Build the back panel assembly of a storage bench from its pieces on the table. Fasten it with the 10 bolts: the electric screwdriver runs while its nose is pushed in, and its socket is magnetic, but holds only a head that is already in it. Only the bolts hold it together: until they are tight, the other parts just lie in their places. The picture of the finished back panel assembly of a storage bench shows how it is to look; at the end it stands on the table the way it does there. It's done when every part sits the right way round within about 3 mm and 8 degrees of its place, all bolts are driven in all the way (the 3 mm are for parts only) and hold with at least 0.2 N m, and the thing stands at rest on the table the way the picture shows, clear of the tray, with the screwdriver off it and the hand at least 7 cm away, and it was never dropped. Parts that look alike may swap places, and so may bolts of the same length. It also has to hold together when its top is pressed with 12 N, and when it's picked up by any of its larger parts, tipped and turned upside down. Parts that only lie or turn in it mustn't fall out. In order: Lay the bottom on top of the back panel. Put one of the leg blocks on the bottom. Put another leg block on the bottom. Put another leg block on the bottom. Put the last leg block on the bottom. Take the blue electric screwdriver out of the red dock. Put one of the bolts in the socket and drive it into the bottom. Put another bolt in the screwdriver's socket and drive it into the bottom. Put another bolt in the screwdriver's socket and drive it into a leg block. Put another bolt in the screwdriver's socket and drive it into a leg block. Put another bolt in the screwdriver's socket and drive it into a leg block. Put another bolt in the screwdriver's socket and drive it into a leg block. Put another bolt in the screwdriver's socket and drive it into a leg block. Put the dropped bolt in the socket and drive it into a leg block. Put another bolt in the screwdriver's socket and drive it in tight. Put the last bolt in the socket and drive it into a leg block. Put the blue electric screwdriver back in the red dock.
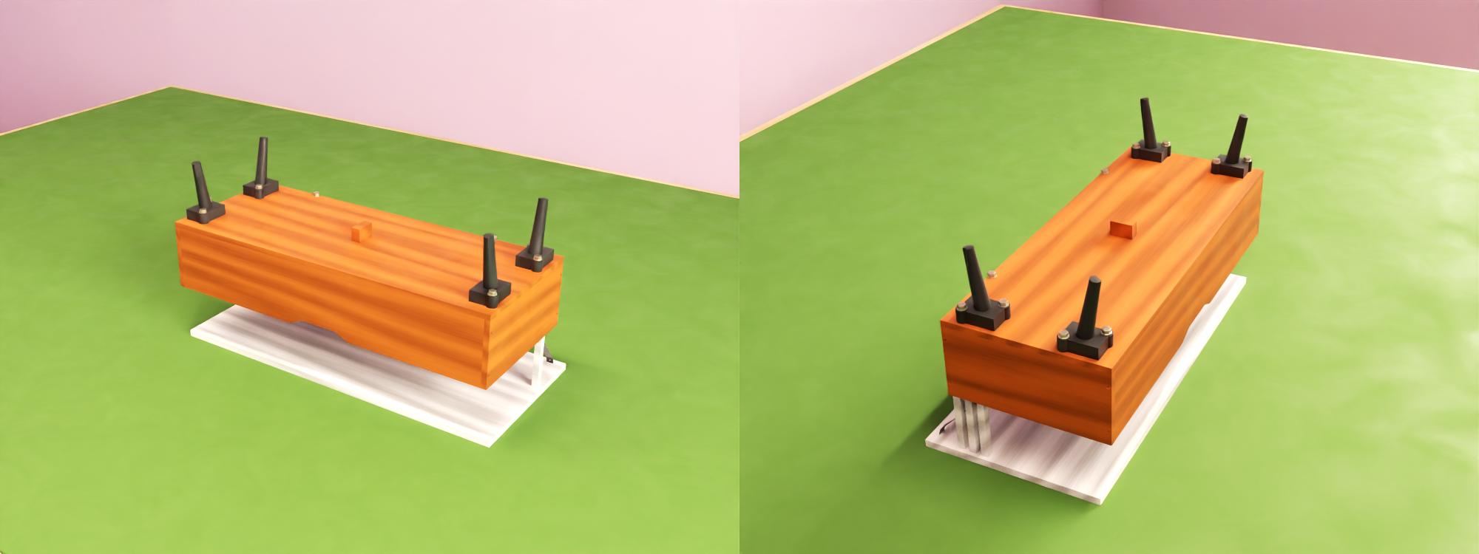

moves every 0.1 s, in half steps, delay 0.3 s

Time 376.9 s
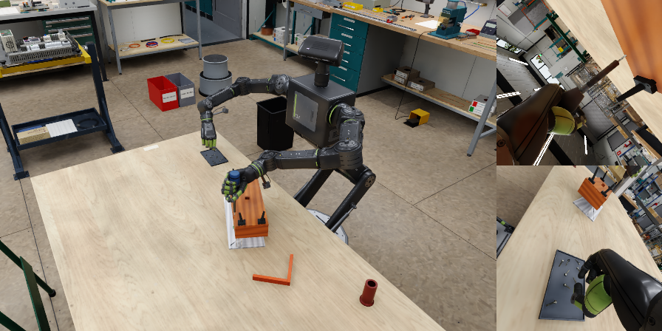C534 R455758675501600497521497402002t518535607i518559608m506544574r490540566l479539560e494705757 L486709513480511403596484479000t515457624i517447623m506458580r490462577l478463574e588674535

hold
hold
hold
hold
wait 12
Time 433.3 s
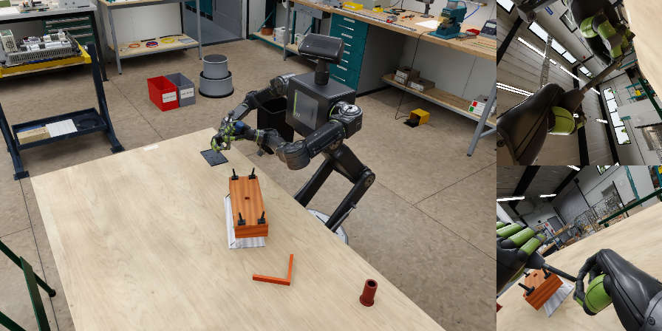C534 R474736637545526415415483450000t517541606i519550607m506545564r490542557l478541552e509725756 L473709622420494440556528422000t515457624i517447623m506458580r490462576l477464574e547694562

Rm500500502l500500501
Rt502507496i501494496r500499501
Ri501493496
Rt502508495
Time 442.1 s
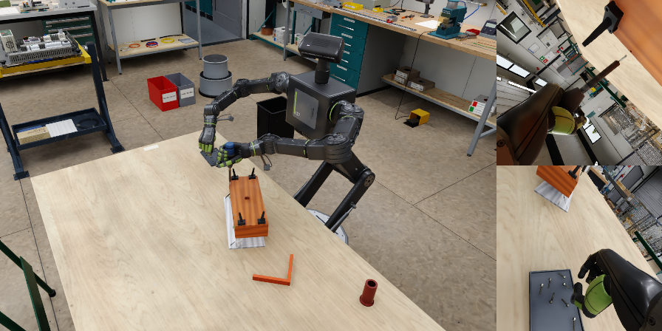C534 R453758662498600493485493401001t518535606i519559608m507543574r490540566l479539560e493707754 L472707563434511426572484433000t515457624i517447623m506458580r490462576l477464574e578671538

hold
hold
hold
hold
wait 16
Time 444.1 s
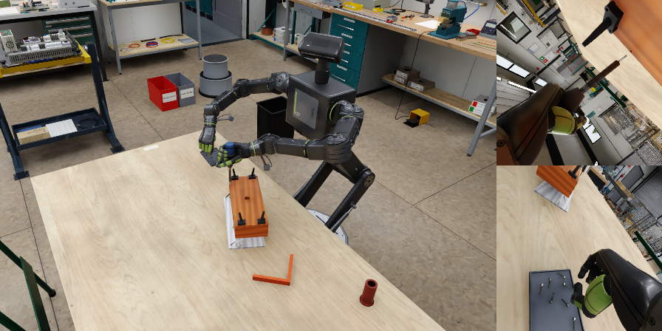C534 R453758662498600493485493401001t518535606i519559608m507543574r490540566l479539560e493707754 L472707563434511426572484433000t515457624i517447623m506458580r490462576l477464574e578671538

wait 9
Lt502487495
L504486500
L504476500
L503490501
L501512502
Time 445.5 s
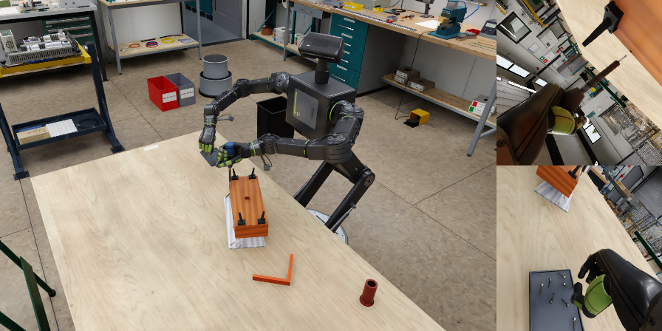C534 R453758662498600493485493401001t518535606i519559608m507543574r490540566l479539560e493707754 L472706563434511426572484433000t516457624i517447623m506458580r490462576l477464574e578671538

L500516500
R502498499 L502504499
hold
hold
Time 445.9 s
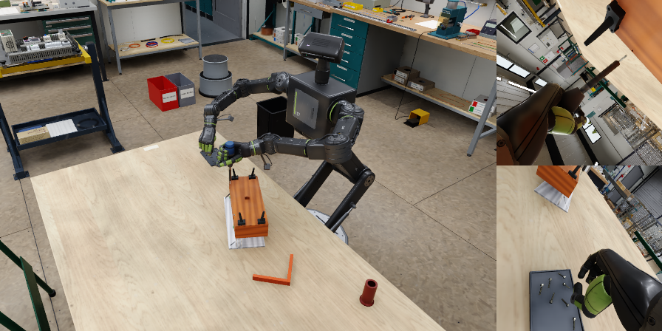C534 R453758662498600493485493401001t518535606i519559608m507543574r490540566l479539560e493707754 L472706563434511426572484433000t516457624i517447623m506458580r490462576l477464574e578671538

hold
hold
hold
hold
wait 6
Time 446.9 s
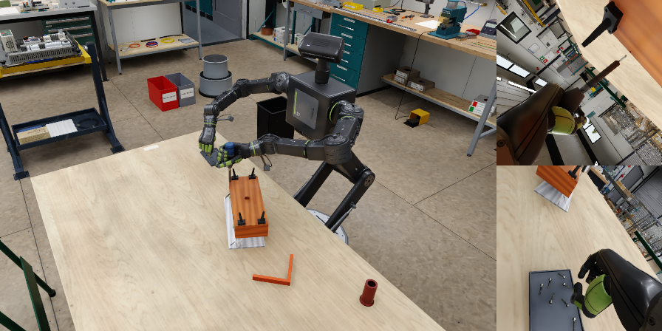C534 R453758662498600493485493401001t518535606i519559608m507543574r490540566l479539560e493707754 L472707563434511426572484433000t516457624i517447623m506458580r490462576l477464574e578671538

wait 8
Lt501487495
hold
hold
hold
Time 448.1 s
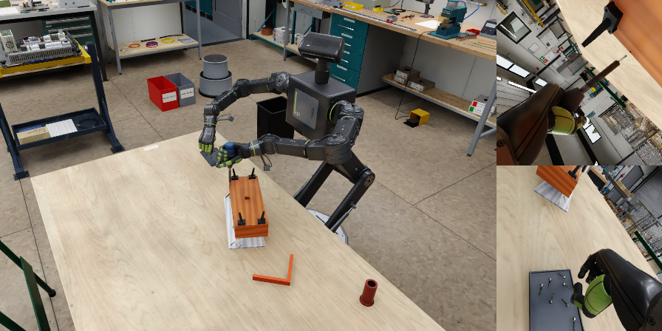C534 R453758662498600493485493401001t518535606i519559608m507543574r490540566l479539560e493707754 L472707563434511426572484433000t516457624i517447623m506458580r490462576l477464574e578671538

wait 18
R504492495500504500500 L506484499
R506484487500508500500 L510466497
R509476480502514499500 L526454484502496499500
R513470476503518501500 L545450470502490499500
R517464471504522500500 L560454461500488500500e557468489
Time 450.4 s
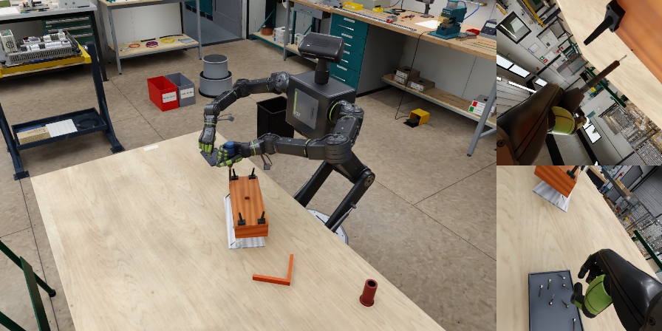C534 R453757661498600493483493402001t518535606i519559608m507543574r490540566l479539560e493707754 L473705563434511426572484433000t515457624i517447623m506458580r490462576l477464574e579671538

R518460468504526500500 L570460457500486500500
R518458468503528498500 L573464455502484499500
R519458470503528498500 L573468455501486497500
R517460471504526500500 L573470455501486497500
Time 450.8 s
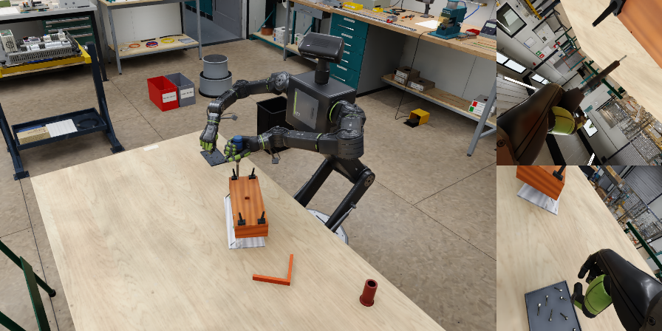C534 R456751656498600496469496405002t518535606i519559608m507543574r490540566l479539560e491708752 L483695556439510421577484438000t515457624i517447623m506458580r490462576l477464574e588665536

R517462473503524498500 L573474455500484500500
R514466477503520498500 L567478459500486500500e568502501
R512474481502516499500 L555482467502488499500
R508482486502512499500 L538486477502492499500
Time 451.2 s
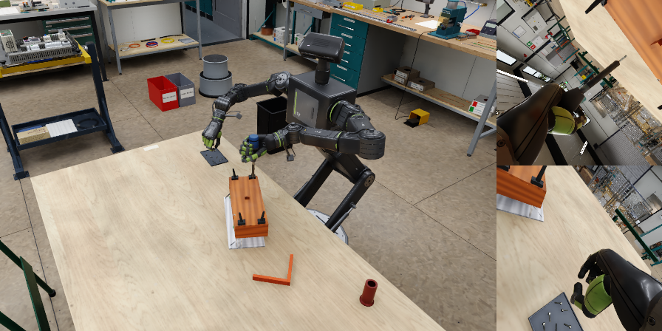C534 R460741648499600499448499415001t518535606i519559608m507543574r490540566l479539560e486711742 L502688544449510414584483448000t515457624i517447623m506458580r490462576l477464574e609664534

R505488490502508499500 L525490487502494499500
L513492494500496500500
hold
R501498502
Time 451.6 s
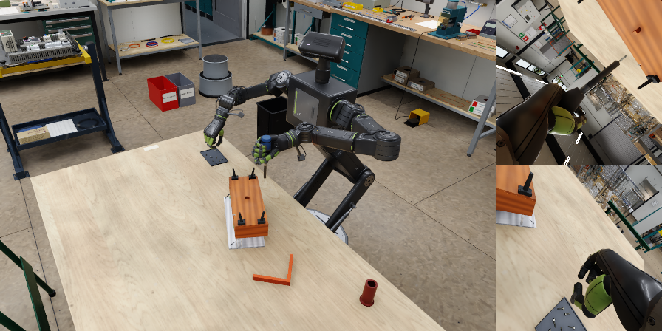C534 R462737645500600501440501420001t518535606i519559608m507543574r490540566l479539560e484712736 L511686538455511412587483453000t515457624i517447623m506458580r490462576l477464574e619665534

hold
hold
hold
hold
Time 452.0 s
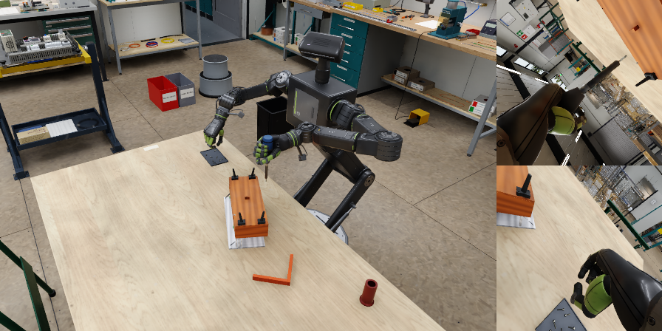C534 R462737645500600501439501420001t518535606i519559608m507543574r490540566l479539560e484712736 L511686538455511411587483454000t515457624i517447623m506458580r490462576l477464574e619665534

hold
hold
hold
hold
Lt502487495
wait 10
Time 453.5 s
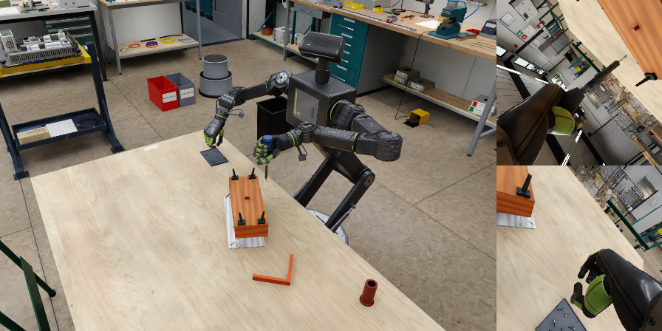C534 R462737645500600501439501420001t518535606i519559608m507543574r490540566l479539560e484712736 L511686538455511411587483454000t516457624i517447623m506458580r490462576l477464574e619665534

hold
hold
hold
hold
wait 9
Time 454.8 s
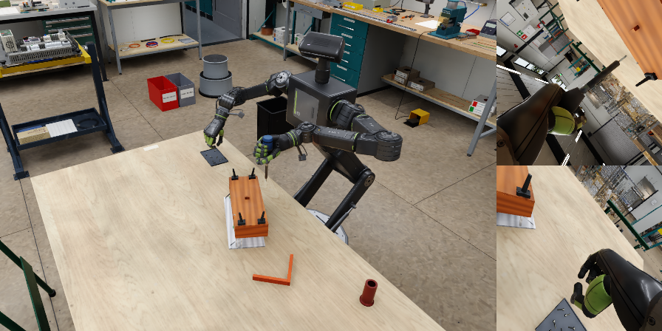C534 R462737645500600501439501420001t518535606i519559608m507543574r490540566l479539560e484712736 L511686538455511411587483454000t516457624i517447623m506458580r490462576l477464574e619665534

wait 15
Lt501487495
hold
hold
hold
hold
hold
hold
hold
hold
hold
hold
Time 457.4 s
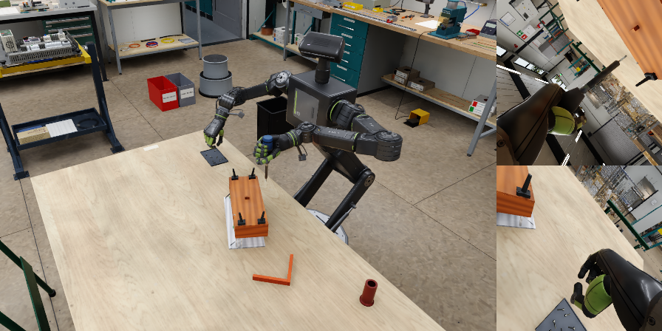C534 R462737645500600501439501420001t518535606i519559608m507543574r490540566l479539560e484712736 L511686538455511411587483454000t515457624i517447623m506458580r490462576l477464574e619665534

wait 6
L500490504
L495472508
L480466517502504499500
L451484535502510499500e449474501
L429504548500514500500
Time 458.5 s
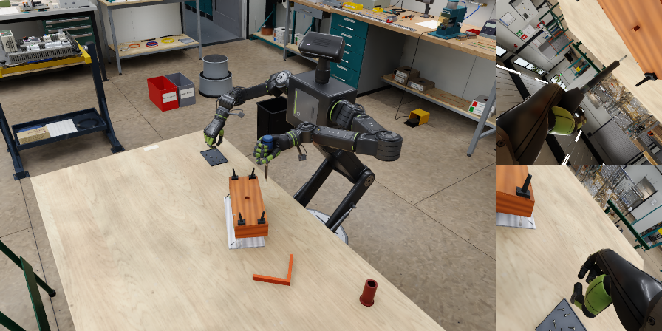C534 R462737645500600501439501420001t518535606i519559608m507543574r490540566l479539560e484712736 L511685538455511411587483454000t515457624i517447623m506458580r490462576l477464574e619664534

L422522552500516500500
L423532554503518501500e415498503
L427540554503518501500t502487495
L429546553500516500500
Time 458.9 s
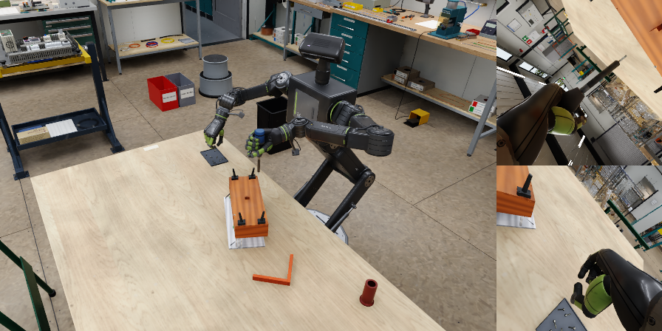C534 R462737645500600501440501420001t518535606i519559608m507543574r490540566l479539560e484713736 L501682545450511414584483449000t515457624i517447623m506458579r490462576l477464574e609660535

L431554549500514500500
L441552541500514500500e434530514
L462552530502510499500
L483548518502506499500
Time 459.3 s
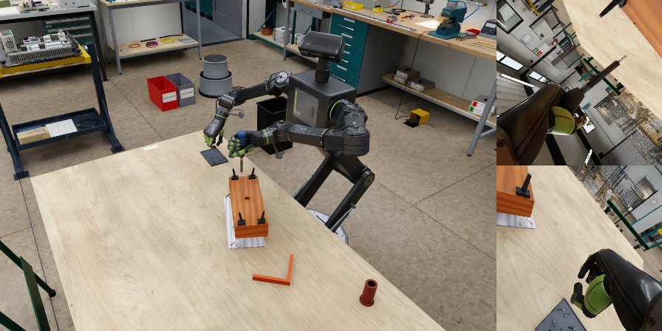C534 R462737645500600501439501420001t518535606i519559608m507543574r490540566l479539560e484712736 L483691556440511421577483439000t516457624i517447623m506458579r490462576l477464574e590662536

L496538505
L502526499
hold
L503500501
